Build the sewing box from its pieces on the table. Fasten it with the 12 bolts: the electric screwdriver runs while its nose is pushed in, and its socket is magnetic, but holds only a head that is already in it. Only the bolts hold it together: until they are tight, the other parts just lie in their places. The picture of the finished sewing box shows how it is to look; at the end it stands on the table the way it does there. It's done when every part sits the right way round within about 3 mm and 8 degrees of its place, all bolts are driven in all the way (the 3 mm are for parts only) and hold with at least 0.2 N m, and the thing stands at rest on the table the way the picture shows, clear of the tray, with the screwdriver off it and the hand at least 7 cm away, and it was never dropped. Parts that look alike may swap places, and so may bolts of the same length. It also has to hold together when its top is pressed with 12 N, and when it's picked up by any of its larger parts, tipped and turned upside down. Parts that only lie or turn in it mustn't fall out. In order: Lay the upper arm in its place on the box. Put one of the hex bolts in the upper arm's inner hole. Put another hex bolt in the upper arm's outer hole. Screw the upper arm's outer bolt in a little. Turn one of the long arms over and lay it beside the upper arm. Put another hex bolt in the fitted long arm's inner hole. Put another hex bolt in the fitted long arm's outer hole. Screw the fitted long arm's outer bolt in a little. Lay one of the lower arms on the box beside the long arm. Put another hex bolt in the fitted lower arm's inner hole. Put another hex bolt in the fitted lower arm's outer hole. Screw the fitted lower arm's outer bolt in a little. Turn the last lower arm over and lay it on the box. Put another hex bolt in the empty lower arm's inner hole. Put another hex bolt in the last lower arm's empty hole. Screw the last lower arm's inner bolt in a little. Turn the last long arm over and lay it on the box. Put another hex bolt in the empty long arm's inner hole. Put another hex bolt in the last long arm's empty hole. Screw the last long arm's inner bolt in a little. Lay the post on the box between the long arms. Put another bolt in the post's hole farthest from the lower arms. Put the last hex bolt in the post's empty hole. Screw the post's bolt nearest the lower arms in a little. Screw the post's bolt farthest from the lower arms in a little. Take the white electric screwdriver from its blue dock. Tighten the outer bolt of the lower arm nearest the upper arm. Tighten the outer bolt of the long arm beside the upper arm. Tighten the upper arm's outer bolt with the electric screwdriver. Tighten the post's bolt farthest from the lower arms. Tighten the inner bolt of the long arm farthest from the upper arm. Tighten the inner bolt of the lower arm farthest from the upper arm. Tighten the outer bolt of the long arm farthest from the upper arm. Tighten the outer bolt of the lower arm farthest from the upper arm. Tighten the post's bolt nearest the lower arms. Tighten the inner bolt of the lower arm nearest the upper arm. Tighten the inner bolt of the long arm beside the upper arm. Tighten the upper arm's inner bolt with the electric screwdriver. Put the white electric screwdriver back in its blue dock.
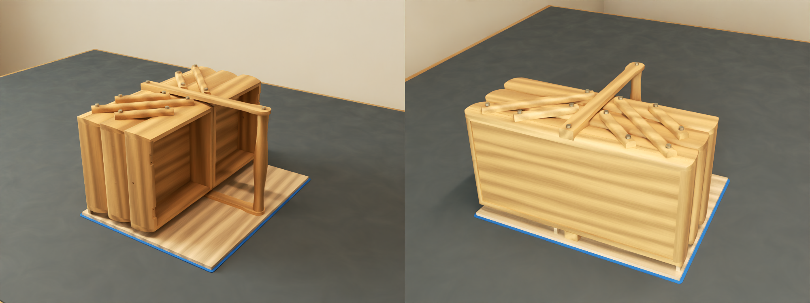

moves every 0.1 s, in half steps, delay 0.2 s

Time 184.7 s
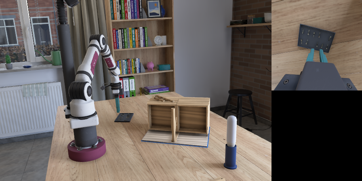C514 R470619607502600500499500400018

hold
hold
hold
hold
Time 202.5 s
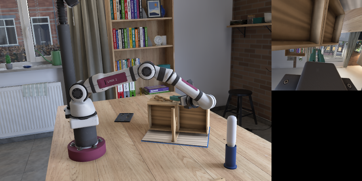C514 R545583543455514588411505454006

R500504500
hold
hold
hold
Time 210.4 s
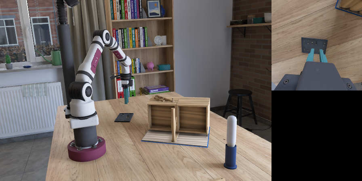C514 R483607604497600502485501401018

R494564500
R497546499499500498500
R500526500
R502510499
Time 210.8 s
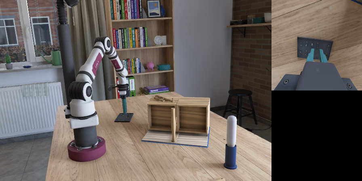C514 R480623606501600499488499401018

hold
R500500500
hold
hold
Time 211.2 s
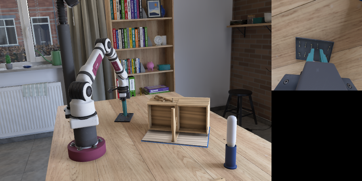C514 R480625606502600499488499401018

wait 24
R500504500500500500492
R499514498
R499522498
R501520497
R502514499
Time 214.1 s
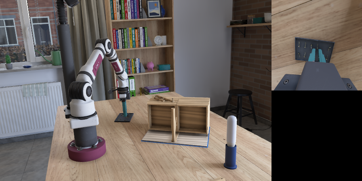C514 R480627606501600499488499401010

R499510498
R500506500
hold
R500502500500500500490
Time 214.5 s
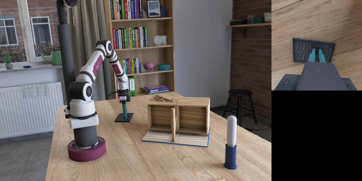C514 R480630605501600499488499401010

hold
hold
hold
hold
hold
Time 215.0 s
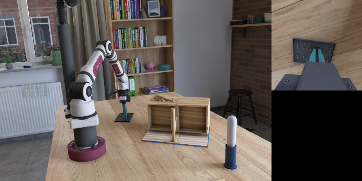C514 R480630605501600499488499401006

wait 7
R502498499
R503486497498496501500
R504476494497490499500
R505476491492480497500
R506480489490470495500
R507482484487466494500
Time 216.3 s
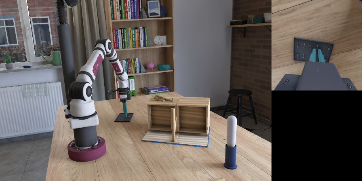C514 R481627605502600498493498400006

R510482481485464495500
R510482481485466495500
R510482481483466496500
R511482479483466496500
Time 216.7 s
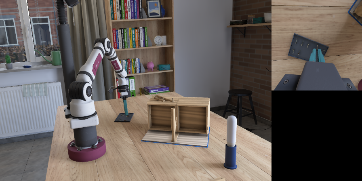C514 R483623601507599490518489402006

R513482478483466496500
R514482480483466496500
R516482481481466497500
R516482481480468497500
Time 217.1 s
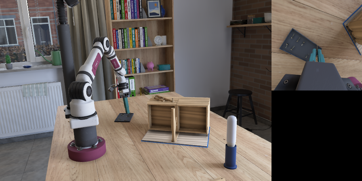C514 R485619597513598482538479410006

R516480481480468497500
R518480480480468497500
R521480481479468495500
R519480482477470496500
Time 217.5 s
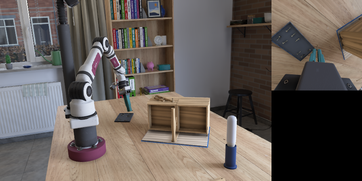C514 R488615593521594472560465428006

R516480481476470499500
R518478480476472499500
R519478482476472499500
R519478482474472499500
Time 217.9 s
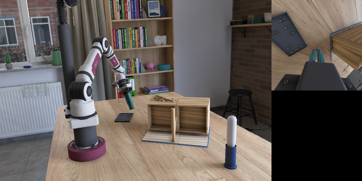C514 R492611589528589464572455447006

R521478481474472499500
R521478481473474498500
R521478483471474498500
R521476483470474501500
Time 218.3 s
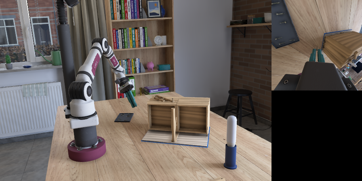C514 R497606585538581454581448475006

R519474484470476501500
R519474484468478502500
R521476481468478502500
R521476481468480502500
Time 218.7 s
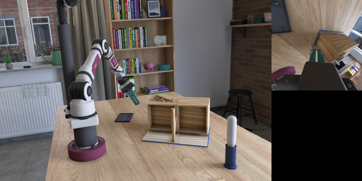C514 R500601581545572447584446499006

R521476481467482502500
R519476482465482503500
R519474482465484503500
R519474484465486503500
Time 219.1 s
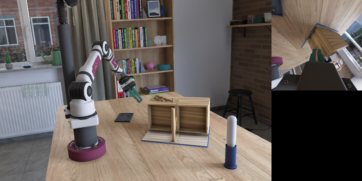C514 R505596578552559439584450523006

R521474483465488505500
R521474481464490506500
R521472481464492506500
R522470480464494506500
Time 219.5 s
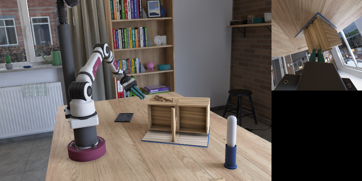C514 R509590573558543431581464545006

R524470480462496508500
R524470480463500510500
R524472478465502509500
R524474478469504508500
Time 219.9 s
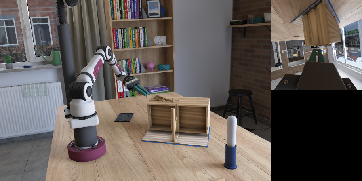C514 R514583569558527423581483556006

R522478480477504507500
R516482485487502505500
R510488487493502503500
R506494493
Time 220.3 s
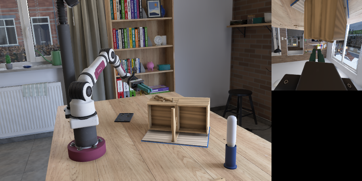C514 R519578565555515418583499555006

hold
hold
hold
hold
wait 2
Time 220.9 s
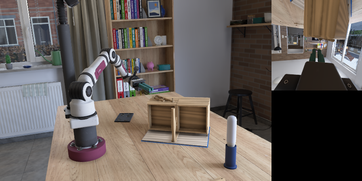C514 R520577563554514417584500554006

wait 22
R509500505
R522502517
R530506523
R534506521
R529504519
R523504515
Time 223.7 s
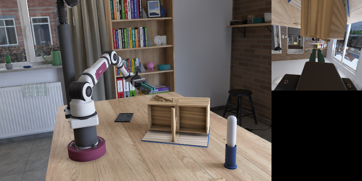C514 R524577566553514416584501554006

R517506511
R511508506
R507508506
R504508505
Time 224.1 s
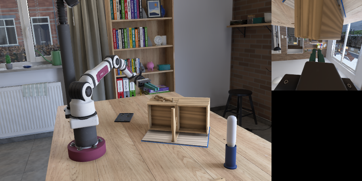C514 R528578569553514417584501554006

R503506503
hold
R500502500
R500504500
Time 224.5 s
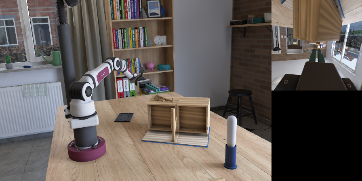C514 R530580570554514417584500554006

R502506499
R502506499
R500504500
hold
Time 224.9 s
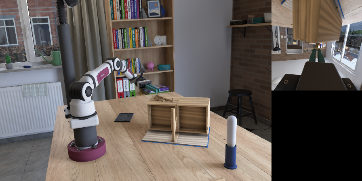C514 R530581570554514417584501554006

hold
hold
hold
hold
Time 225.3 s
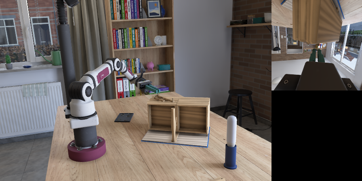C514 R530581570554514417584501554006

R500502500
R498504501
R498506501
R498508501
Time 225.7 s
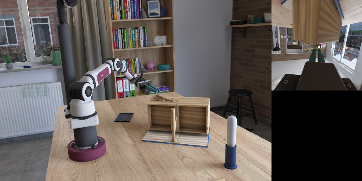C514 R530581570554514417584500554006

hold
R501506502
hold
R499502498
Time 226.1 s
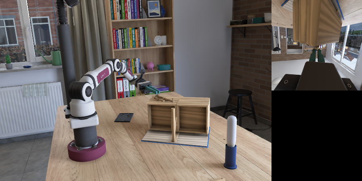C514 R529583570554514417584500554006

R499500498
R498500501
R501500502
hold
